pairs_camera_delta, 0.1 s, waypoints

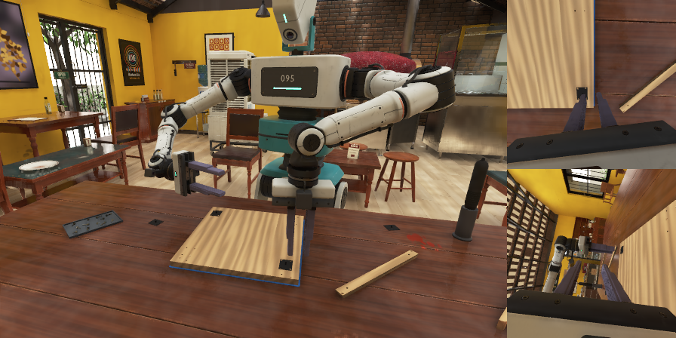R -95 38 763, 81 19 -55, -1 95 31, 50. L 104 186 644, -1 95 30, 100 3 -6, 25. Base. Camera 440, 1 -95 -31

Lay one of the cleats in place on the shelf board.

R: position x=+1 y=+0 z=+0 rotation rx=+0.0 ry=-0.1 rz=+0.0 grip=+1 | L: position x=+23 y=+1 z=-6 rotation rx=+0.5 ry=-6.4 rz=-2.2 grip=-1 | base forward=+0 left=+0 turn_left=+0.0
